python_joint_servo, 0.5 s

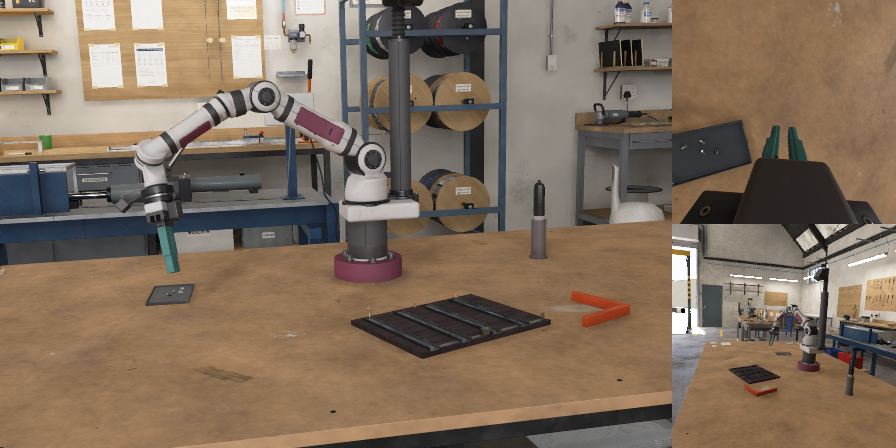R joints 75 53 67 -140 -76 46, 195 -465 99, 27 14 -95, 92 -33 21, 11. Camera 1698 -378 447, -97 17 -18, 18 98 -3
arm.servo_j([1.315, 0.923, 1.177, -2.439, -1.323, 0.796])
arm.gripper.move(0.011)

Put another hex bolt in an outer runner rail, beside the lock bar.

arm.servo_j([1.487, 1.005, 1.035, -2.613, -1.466, 0.986])
